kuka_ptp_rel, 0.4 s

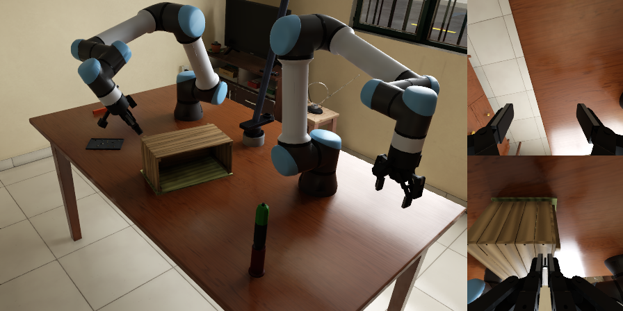R joints 17 30 70 73 76 -154, 558 -63 969, -49 10 -86, -21 -98 0, 6. L joints -78 -10 112 102 90 -90, 275 794 1021, -1 0 -100, -21 -98 1, 84. Camera 1223 1163 1638, -60 -63 -49, -74 67 4

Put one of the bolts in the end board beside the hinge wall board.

R: PTP_REL {A1 0.07, A2 0.47, A3 0.65, A4 0.96, A5 -0.28, A6 -0.27}
R: GRIP(7.4)
